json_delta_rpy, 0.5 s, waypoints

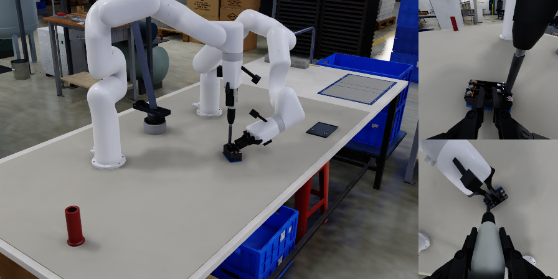R 381 15 231, 2 1 -100, 28 -96 0, 36. L 431 27 56, -47 -82 -33, -87 50 0, 13. Camera 1234 -1352 788, -52 75 -41, 82 58 2

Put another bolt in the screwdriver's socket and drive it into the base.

{"right": {"position": {"x": -0.6, "y": -1.1, "z": -6.4}, "rotation": {"roll": 0.4, "pitch": -0.4, "yaw": 0.0}, "grip": 0.00}, "left": {"position": {"x": 0.0, "y": -0.1, "z": -0.1}}}
